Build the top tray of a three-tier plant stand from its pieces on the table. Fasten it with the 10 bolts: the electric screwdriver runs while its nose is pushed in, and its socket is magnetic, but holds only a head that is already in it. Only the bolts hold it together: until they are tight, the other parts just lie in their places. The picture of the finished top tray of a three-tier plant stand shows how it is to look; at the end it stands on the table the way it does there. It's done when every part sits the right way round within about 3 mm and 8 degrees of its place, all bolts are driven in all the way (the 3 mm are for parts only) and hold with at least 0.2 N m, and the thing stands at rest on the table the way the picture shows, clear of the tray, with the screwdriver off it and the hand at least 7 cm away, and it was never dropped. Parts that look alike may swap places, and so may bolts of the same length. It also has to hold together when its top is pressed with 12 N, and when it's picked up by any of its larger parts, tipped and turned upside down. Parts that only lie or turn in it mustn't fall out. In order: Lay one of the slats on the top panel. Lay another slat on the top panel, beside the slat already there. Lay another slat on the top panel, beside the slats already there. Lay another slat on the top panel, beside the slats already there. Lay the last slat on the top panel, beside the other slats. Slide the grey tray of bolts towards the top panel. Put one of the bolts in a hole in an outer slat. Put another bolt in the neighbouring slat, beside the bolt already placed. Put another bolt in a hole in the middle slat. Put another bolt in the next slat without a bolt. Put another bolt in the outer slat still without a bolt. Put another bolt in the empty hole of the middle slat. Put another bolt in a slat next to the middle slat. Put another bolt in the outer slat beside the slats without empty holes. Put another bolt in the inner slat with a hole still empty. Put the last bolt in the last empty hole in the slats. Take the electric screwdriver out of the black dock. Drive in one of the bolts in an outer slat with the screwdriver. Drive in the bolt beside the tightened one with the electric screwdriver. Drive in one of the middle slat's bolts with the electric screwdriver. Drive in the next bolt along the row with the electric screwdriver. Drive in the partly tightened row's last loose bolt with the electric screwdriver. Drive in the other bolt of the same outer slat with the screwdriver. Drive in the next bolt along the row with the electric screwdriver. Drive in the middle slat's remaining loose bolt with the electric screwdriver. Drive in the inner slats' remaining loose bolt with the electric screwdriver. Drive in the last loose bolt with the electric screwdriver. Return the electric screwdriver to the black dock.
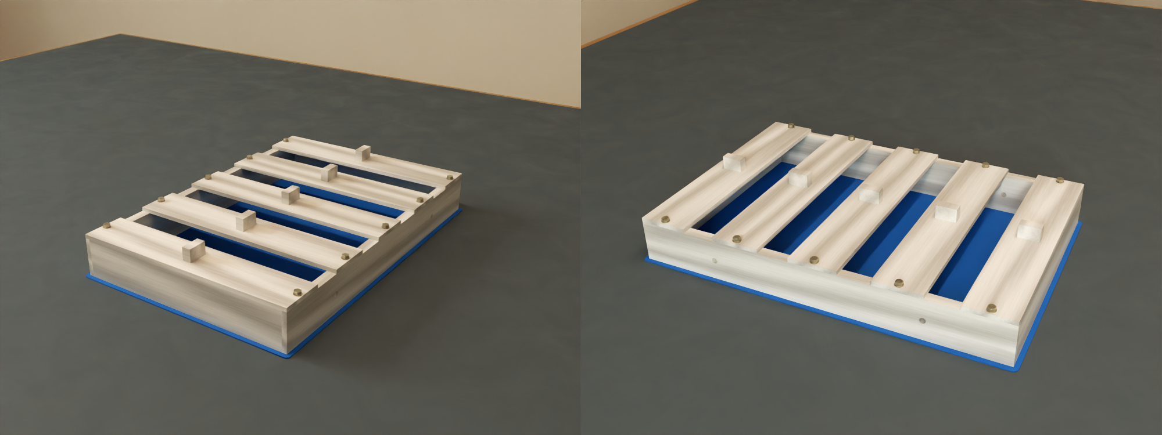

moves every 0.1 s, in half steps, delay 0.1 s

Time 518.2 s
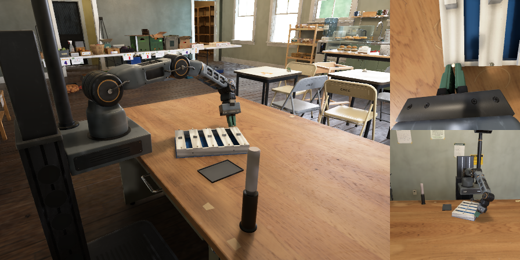C522 R545617543512590458403503477006e479538515

R500500500500500500507
R500500500
hold
R500490500
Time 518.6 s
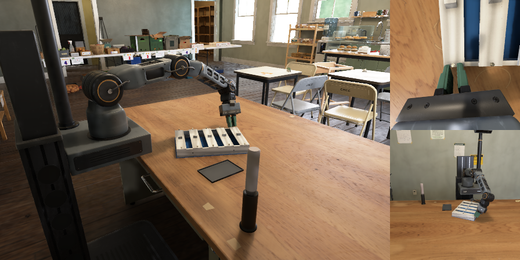C522 R545618543512590458403503477013e479538515

R498468499502502501500
R496450486
R493444459504504500500
R492444433504506500537
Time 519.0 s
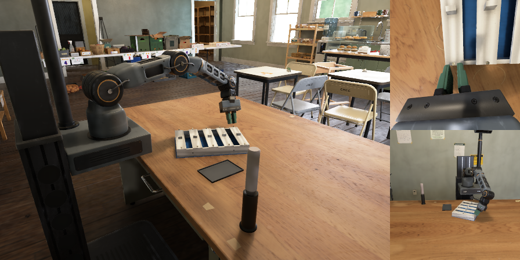C522 R544612542512590459402503478013e478532514

R490446416506508501500
R491450410507508499500
R493452407507508499500
R496454406506508501500
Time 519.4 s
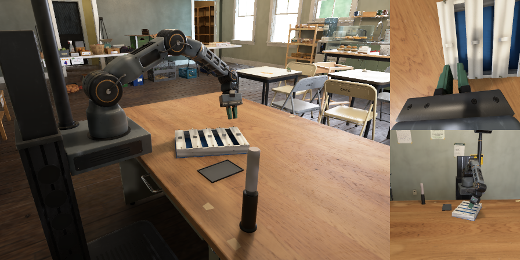C522 R542600525510592463402504483017e476512504

R499458405508508502500
R497460404508508502500
R493464407506508501500
R493466407507508499500
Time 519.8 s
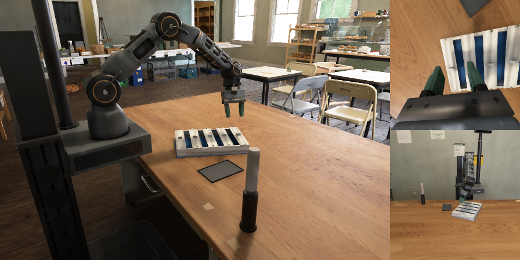C522 R541591504507594468401504489050e473498491

R497464404509508500500
R499462401508510502500
R499462405508510502500
R497460408509508500500
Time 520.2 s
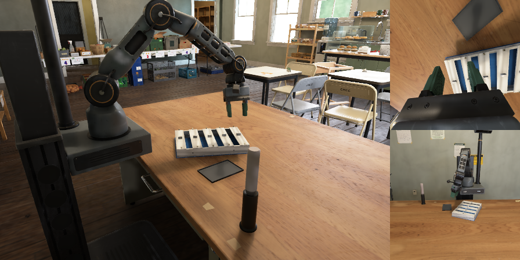C522 R541583483505596473400504496050e469490479

R494460405509508500500
R494464400507510499500
R493468402507510499500
R493470402509508500500
